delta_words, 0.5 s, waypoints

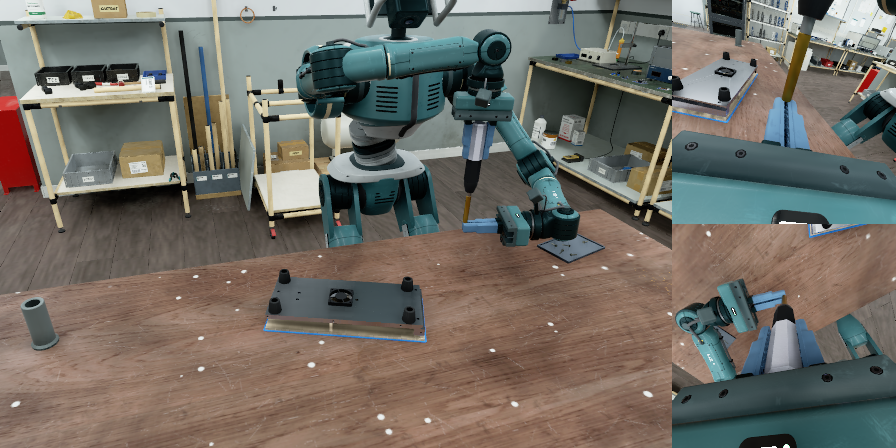R 294 348 988, 0 100 0, -100 0 6, 29. L 303 524 990, -100 7 6, 6 0 100, 3. Base. Camera 656, 0 47 89, 100 -1 0

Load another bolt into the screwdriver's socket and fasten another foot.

R down 2 tipaway 0 close 29 L up 2 tipaway 0 open 1
